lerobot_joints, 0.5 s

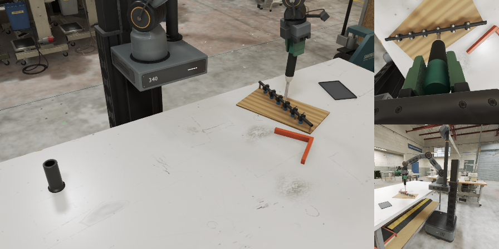R joints -39 34 85 9 54 133, 469 356 256, 3 19 -98, 99 -16 0, 30. Torso joints 525. Base. Camera 1267 -544 732, -71 42 -57, 51 86 -1
{"j1.pos": -38.6, "j2.pos": 33.5, "j3.pos": 85.1, "j4.pos": 8.8, "j5.pos": 53.8, "j6.pos": 132.8, "grip.pos": 32, "t1.pos": 525.3, "forward.pos": 0.0, "left.pos": 0.0, "turn_left.pos": 0.0}

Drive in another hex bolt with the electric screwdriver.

{"j1.pos": -38.7, "j2.pos": 34.2, "j3.pos": 85.4, "j4.pos": 8.9, "j5.pos": 52.7, "j6.pos": 132.6, "grip.pos": 0, "t1.pos": 525.4, "forward.pos": 0.0, "left.pos": 0.0, "turn_left.pos": 0.0}
